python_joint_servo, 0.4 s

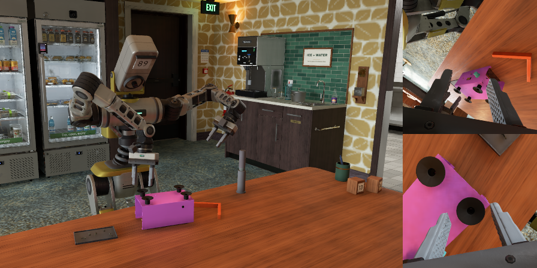R joints 121 10 -128 120 -85 60 143, 351 -65 921, 18 -16 -97, -68 -73 -1, 56. L joints 58 115 -64 121 -41 80 120, 241 348 1023, -4 -63 -78, 87 36 -33, 49. Torso joints 410. Base. Camera 1692 -629 1411, -83 52 -20, 53 85 2
right.servo_j([2.113, 0.169, -2.229, 2.095, -1.480, 1.044, 2.501])
right.gripper.move(0.056)
left.servo_j([1.008, 1.999, -1.110, 2.105, -0.716, 1.392, 2.087])
left.gripper.move(0.049)
torso.move(0.410)
base.move(0.000, 0.000, 0.000)

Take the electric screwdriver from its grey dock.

right.servo_j([2.125, 0.178, -2.218, 2.098, -1.463, 1.053, 2.490])
left.servo_j([0.951, 2.029, -0.999, 2.066, -0.945, 1.461, 2.064])
left.gripper.move(0.054)
